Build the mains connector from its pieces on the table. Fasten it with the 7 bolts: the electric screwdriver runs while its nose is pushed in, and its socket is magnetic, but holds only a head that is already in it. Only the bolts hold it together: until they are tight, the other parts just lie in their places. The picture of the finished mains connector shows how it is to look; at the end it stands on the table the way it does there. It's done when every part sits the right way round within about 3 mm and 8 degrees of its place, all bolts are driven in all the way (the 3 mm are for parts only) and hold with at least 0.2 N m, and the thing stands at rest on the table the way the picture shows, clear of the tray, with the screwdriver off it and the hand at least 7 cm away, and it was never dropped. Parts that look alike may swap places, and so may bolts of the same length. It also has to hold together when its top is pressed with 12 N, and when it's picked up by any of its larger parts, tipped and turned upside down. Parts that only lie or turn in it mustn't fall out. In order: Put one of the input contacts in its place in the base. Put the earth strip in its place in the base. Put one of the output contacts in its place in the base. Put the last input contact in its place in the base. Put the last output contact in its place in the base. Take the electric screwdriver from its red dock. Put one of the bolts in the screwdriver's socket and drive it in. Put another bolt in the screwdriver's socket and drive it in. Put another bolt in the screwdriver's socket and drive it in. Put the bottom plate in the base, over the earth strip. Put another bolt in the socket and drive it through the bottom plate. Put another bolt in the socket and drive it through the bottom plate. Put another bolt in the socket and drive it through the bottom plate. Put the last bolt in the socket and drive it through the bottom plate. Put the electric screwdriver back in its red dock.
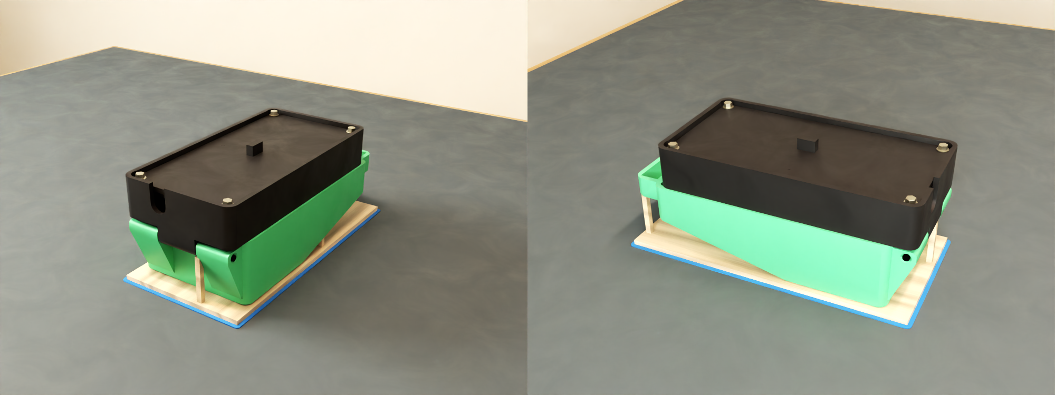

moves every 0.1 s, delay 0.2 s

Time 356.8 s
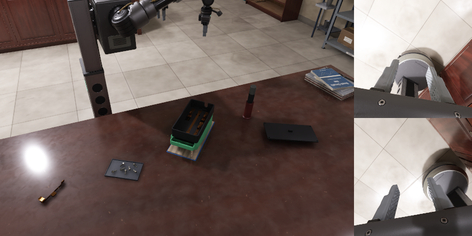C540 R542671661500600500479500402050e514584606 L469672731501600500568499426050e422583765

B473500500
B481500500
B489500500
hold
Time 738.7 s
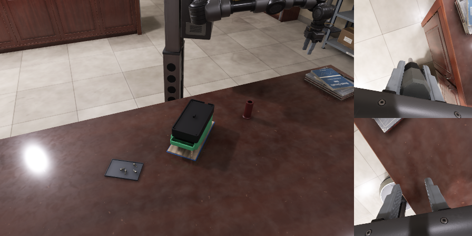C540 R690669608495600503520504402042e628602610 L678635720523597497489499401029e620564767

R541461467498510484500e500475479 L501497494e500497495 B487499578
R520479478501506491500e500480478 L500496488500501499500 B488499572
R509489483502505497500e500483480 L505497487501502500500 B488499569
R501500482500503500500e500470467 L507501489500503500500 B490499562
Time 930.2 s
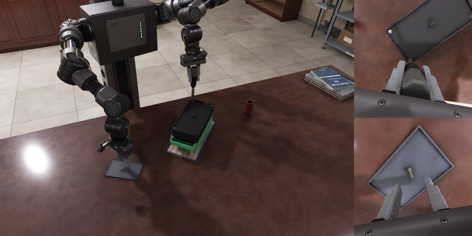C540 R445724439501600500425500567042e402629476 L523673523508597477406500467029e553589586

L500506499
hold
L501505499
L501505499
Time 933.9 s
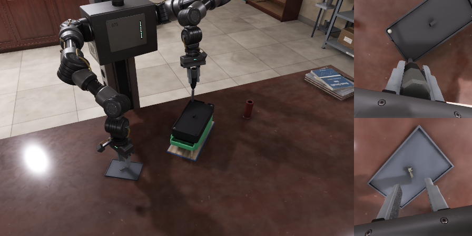C540 R445724439501600500425500567042e402629476 L523674523508597477406500467028e554594584

L502505499
hold
L500501499
L501497499e499493502
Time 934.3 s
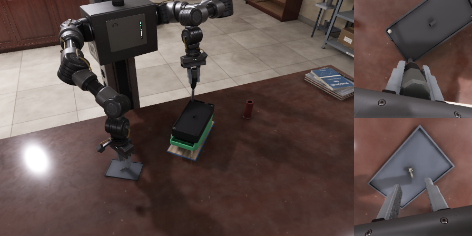C540 R446724439500600500425500567042e402629476 L523674523507597477406499467029e558603583

L501492499
L501489500e497484505
L500488500
L500491500
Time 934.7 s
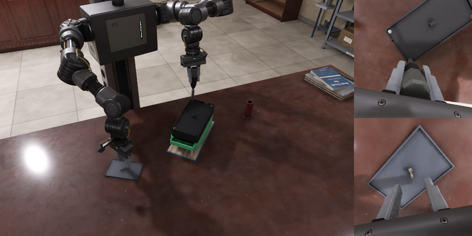C540 R446724439500600500425500567042e402629476 L523673523507597477406499467029e557600584

hold
hold
hold
hold
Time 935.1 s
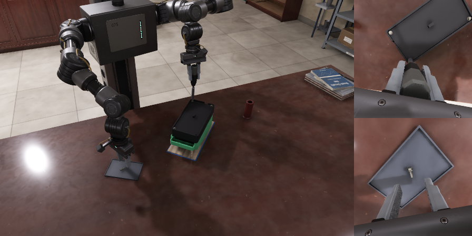C540 R446724439500600500425500567042e402629476 L523670522508597476406499467029e557598584

hold
hold
hold
hold
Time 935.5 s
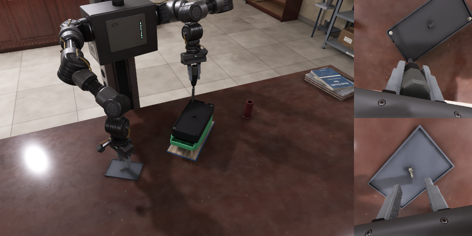C540 R446724439500600500425500567042e402629476 L523670522508597476406499467029e557598584

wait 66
R500500500500500500468
R499502499
R498504498
R497505498
R497505498
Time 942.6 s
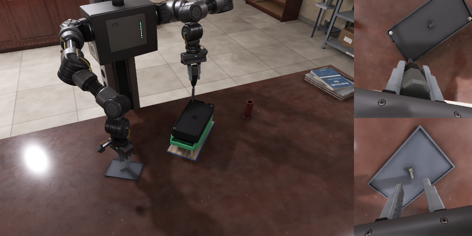C540 R445725438500600500425500567021e402630476 L523670522508597476406499467029e557598584

R497505498
R498505498
R498506499
R499506499
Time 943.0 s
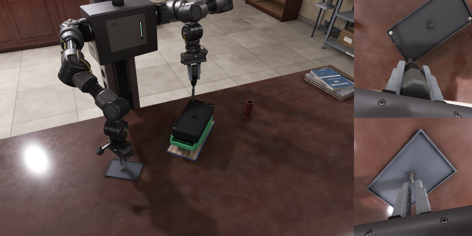C540 R444727437500600500425500567009e402632476 L523670522508597476406499467029e557598584

R499505500
hold
R500502501
R500502500
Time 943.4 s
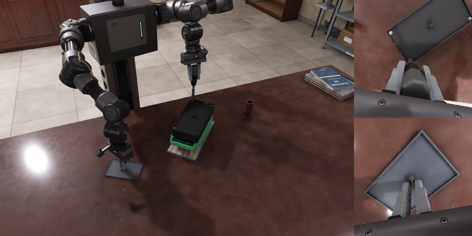C540 R444729437500600500425500567009e403633476 L523670522508597476406499467029e557598584

R500503500
R500503500
R500503500
R500502500
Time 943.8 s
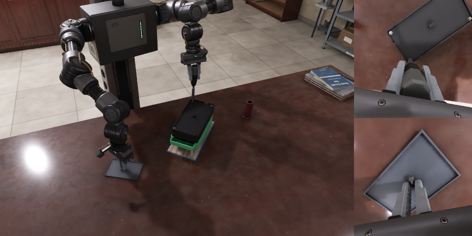C540 R444730437500600500425500567009e403634476 L523670522508597476406499467029e557598584

R500502501
R500502501
R499502500
hold
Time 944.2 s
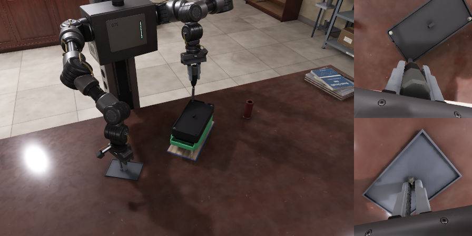C540 R444731437500600500425500567009e403635476 L523670522508597476406499467029e557598584

R500500500
hold
hold
hold
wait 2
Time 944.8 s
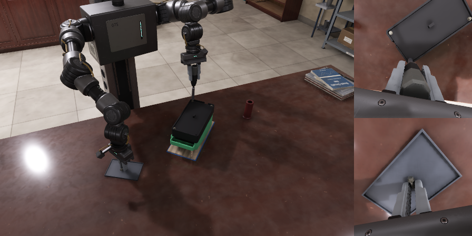C540 R444731437500600500425500567009e403635477 L523670522508597476406499467029e557598584

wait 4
R500500500500500500491
hold
R500499501
R501493502
R500485501
R500480500
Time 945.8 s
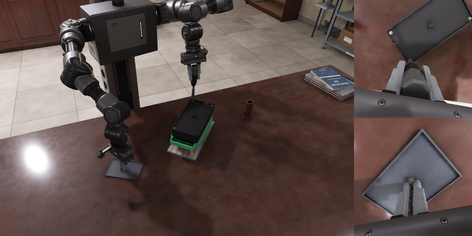C540 R444731438500600500425500567004e403634476 L523670522508597476406499467029e557598584

R500480500
R501486500
hold
hold
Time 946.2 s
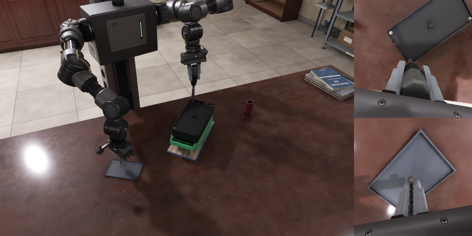C540 R445724437500600500425500567004e402629476 L523670522508597476406499467029e557598584

hold
hold
hold
hold
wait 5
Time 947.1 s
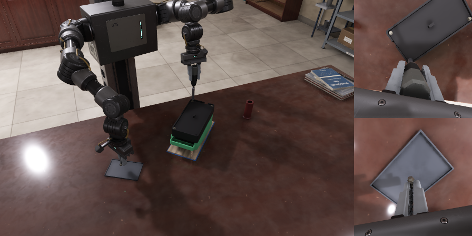C540 R445723438500600500425500567004e402629476 L523670522508597476406499467029e557598584

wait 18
L500496500
L499487501e496486504
L498479501e493475507
L498477500e491471508
L499481499e491475507
L500489499
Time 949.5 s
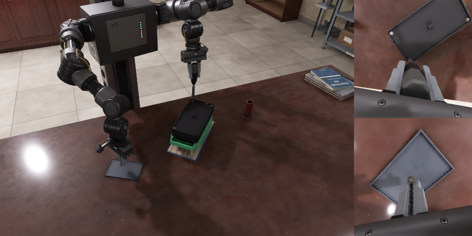C540 R445723437500600500425500567004e402629476 L523665523508597476406499467029e554590586

hold
hold
hold
hold
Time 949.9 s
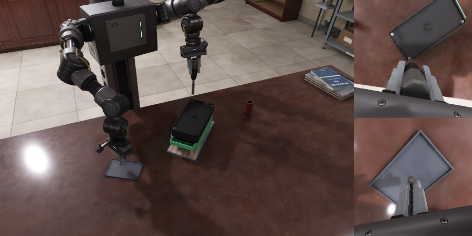C540 R445723437500600500425500567004e402629476 L523662522508597476406499467029e553587587

hold
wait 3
R498500500 B500500496
R491500499500501500500 L495499496500501500500 B500500483
R476500497500504500500 L487499487500504500500 B500500464
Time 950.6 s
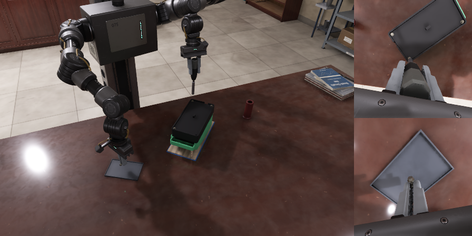C540 R445723438500600500425500567004e402629476 L523662522508597476406499467029e553587587

R459500496500506499500 L476499477500507500500 B500500448
R453501497500507499500 L471498475500507499500 B500500443
R465501500500505499500 L476498484500505499500 B500500447
R491499502 L494498498500501500500 B500500460
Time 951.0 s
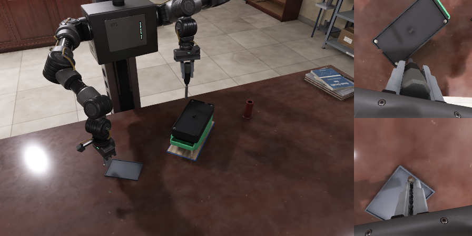C540 R415723436500600500437500578004e370628478 L507662506503597475401499484029e542587564

R520497501500497501500 L515499510499497501500 B500500480
R542497498500494501500 L531499518499494501500
R547498496500493501500 L533500520500493501500
R534500497500495501500 L523500515500495500500
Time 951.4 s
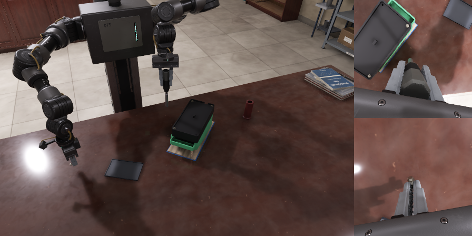C540 R395723437501600500446501584004e363628482 L493661498501597475400500494029e540587556

R516500498500497500500 L509499508
L500498503500499499500
R500500500 L499498501
Le498496501
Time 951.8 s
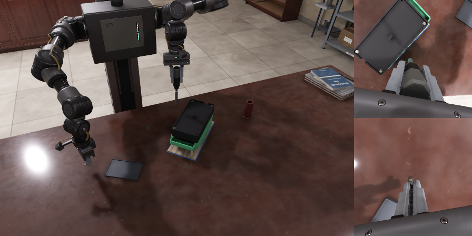C540 R408723436500600500441500580004e374630482 L502662503502597475401499488029e545588561

R503500500 L502499501
L501499501
hold
hold
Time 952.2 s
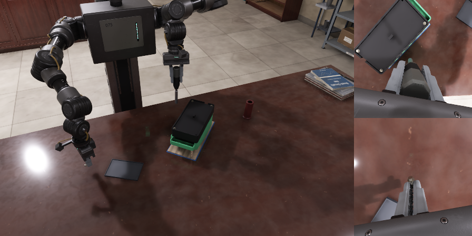C540 R408723436500600500441500580004e374630482 L502662503503597475401499487029e544587561

hold
hold
hold
hold
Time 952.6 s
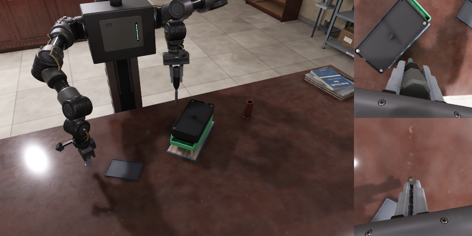C540 R408723436500600500441500580004e374630482 L502661503503597475401499487029e544587561

hold
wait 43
R503500503500497499500 L498499500
R511499509499491495500 L494500497500501500500e494496497
R518498516497484491500 L490501494
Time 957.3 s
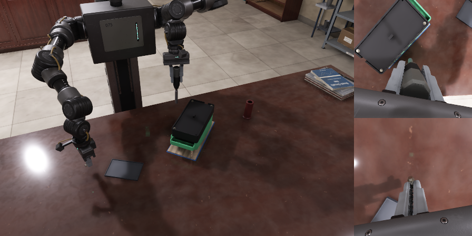C540 R408723436501600500440500580004e374630482 L502661503503597475401499487029e544587561

R523497520496478486500 L488501493500502500500e487493494
R525497521494473484500 L486502492500502500500e486492494
R524497520492471484500 L484502490500503500500e482490493
R523496518490471484500 L482504488500503500500e480492490
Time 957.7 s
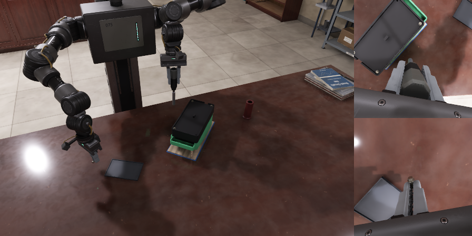C540 R417723443517599497421515560004e362628482 L498662500502597475401499489029e540585559

R521497517489472484500 L481505486500504500500
R520496516488473484500 L480505485500504500500
R520496516486473484500 L479505485500505500500
R520496515484474485500 L479504486500505500500
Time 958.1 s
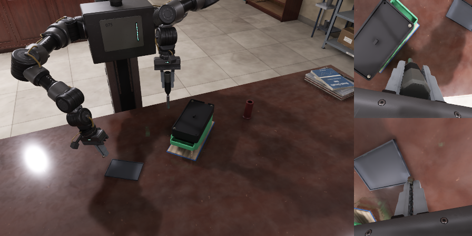C540 R426721450539592494411539522004e350629483 L490665495501597476400499494029e532583554

R519497516482475485500 L479504487500505500500
R518496516481476485500 L479504487499505500500
R518495516479477485500 L479505486499505500500
R518495515478478486500e486513505 L479505486500505500500
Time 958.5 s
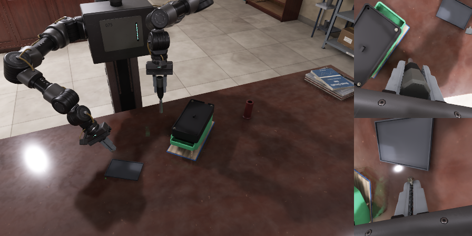C540 R433720456559580490420557480004e341634485 L482667489499597476400499501029e525585548

R518495516477479486500 L478505486500505500500
R518495515476480486500 L479505486500505500500
R517496516475482486500 L479505486499505500500
R518495515473483486500 L480505487500505500500
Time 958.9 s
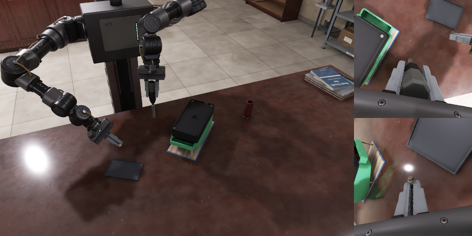C540 R441718462576563488443557441004e336640487 L473669483498597476400500508029e517588543

R519495516472485487500 L482505489500504500500
R520495518472486487500e504523503 L484505491500503500500
R522495519471488487500 L486504491499502500500
R524495519471490487500 L488504492499502500500
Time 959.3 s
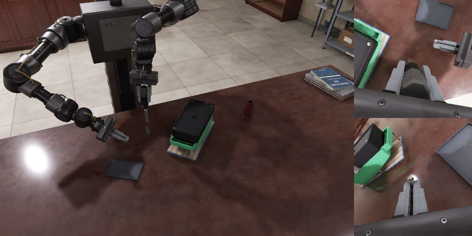C540 R448716468589543485468537413004e335649489 L466672478496597476401500514029e509590540

R526495519472492488500 L492505495
R525496517477494490500 L495506498
R523499511485496494500 L497507498
R518500505493498497500 L497505498500501500500
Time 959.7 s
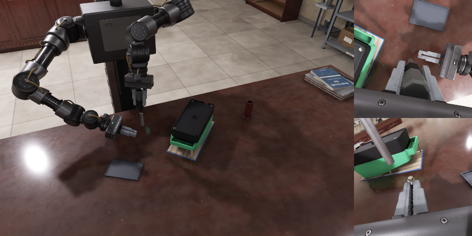C540 R458714476596522484482506402004e341660490 L462674476496597476401500516029e505592538

R510500501
hold
hold
L500499501
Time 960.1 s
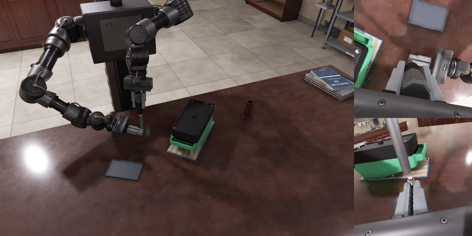C540 R462714477597519485484500401004e345663490 L461676475496597476401500517029e504593537

hold
hold
hold
hold
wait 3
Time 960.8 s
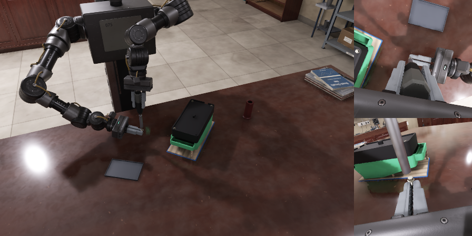C540 R462714477597519485484501401004e345663490 L461676475496597476401500517029e504594537

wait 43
L500500500
L501502499
L501504499500499501500
L500505499
L500505500e498501500
L500504501
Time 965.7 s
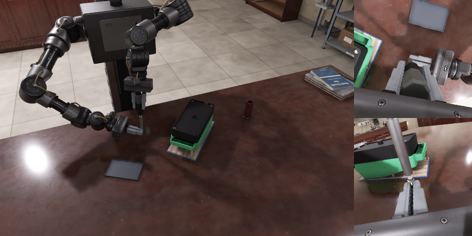C540 R462714477597519485484501401004e345663490 L462677475495597476401499516029e505595537

L500503501
L500503500
L500503500
L500503500
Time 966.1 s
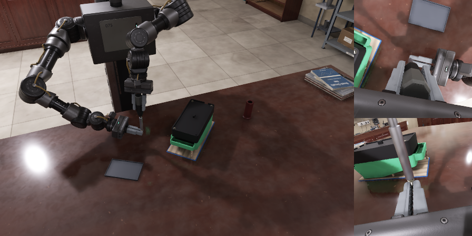C540 R462714477597519485484501401004e344663490 L461679475495597475401499516029e505595537

L500503500
hold
hold
hold
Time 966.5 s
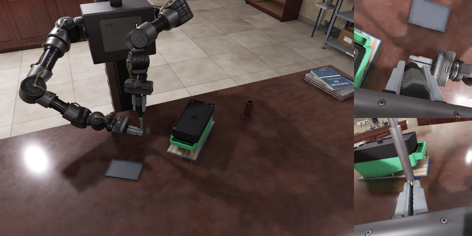C540 R462715477597520485484501401004e345663490 L462680475495597476401499516029e504595537

L500503500
hold
L500503501
L500503501
hold
L499504500
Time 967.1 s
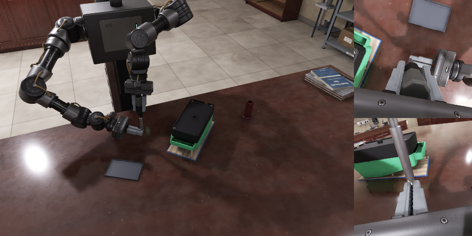C540 R462715477597520484484501401004e345663490 L462680475495597476401499516029e505596536

hold
L499504500
hold
hold
